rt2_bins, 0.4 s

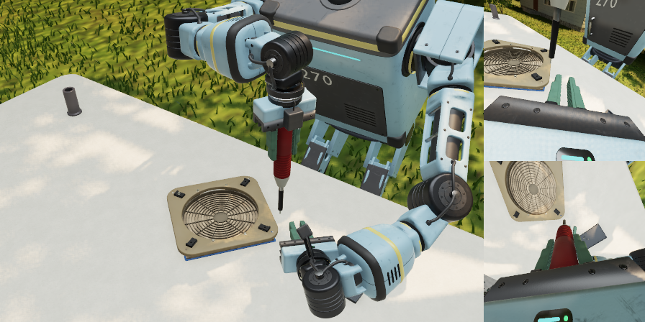R 464 67 261, 0 -1 -100, -87 49 0, 36. L 470 116 75, -71 -68 -19, -69 72 -1, 13. Base. Camera 1142 477 837, -63 -48 -61, -59 81 -2

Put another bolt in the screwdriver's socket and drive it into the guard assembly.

0 174 84 135 128 128 128 196 126 157 126 174 79 51 219 128 128 128
